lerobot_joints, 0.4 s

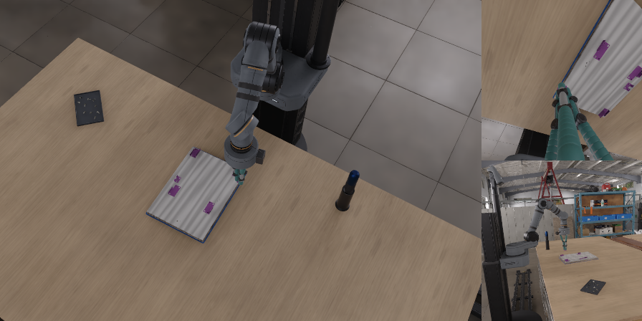R joints -33 16 16 113 -16 59 -73, 495 174 69, 0 0 -100, 96 -27 0, 3. Torso joints 604. Base. Camera 1207 586 1475, -46 -27 -84, -52 85 2
{"j1.pos": -32.6, "j2.pos": 16.1, "j3.pos": 16.5, "j4.pos": 113.2, "j5.pos": -16.0, "j6.pos": 59.1, "j7.pos": -73.2, "grip.pos": 3, "t1.pos": 604.0, "forward.pos": 0.0, "left.pos": 0.0, "turn_left.pos": 0.0}

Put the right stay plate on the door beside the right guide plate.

{"j1.pos": -24.9, "j2.pos": 9.6, "j3.pos": 21.4, "j4.pos": 106.5, "j5.pos": -16.4, "j6.pos": 60.6, "j7.pos": -100.4, "grip.pos": 0, "t1.pos": 604.0, "forward.pos": 0.0, "left.pos": 0.0, "turn_left.pos": 0.0}
